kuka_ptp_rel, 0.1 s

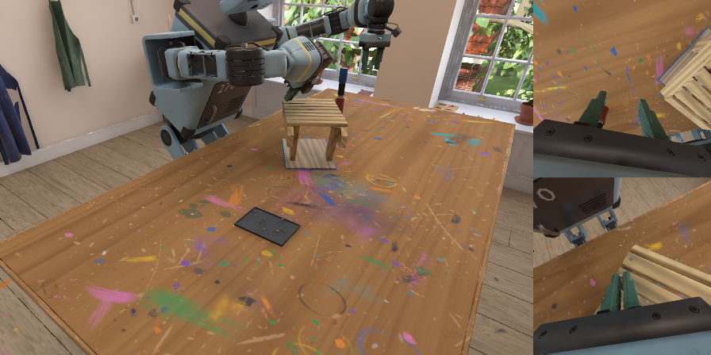R joints 128 13 -94 99 -45 81 96, 330 41 193, -60 18 -78, 26 96 2, 6. L joints 142 53 -93 94 104 -104 13, 520 320 282, 0 -1 -100, -49 -87 0, 52. Torso joints 358. Base. Camera 974 -1011 563, -50 71 -50, 81 58 2

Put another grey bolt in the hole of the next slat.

R: PTP_REL {A1 -0.12, A2 0.06, A3 -0.10, A4 0.01, A5 -0.12, A6 -0.05, A7 -0.10}
R: GRIP(0.2)
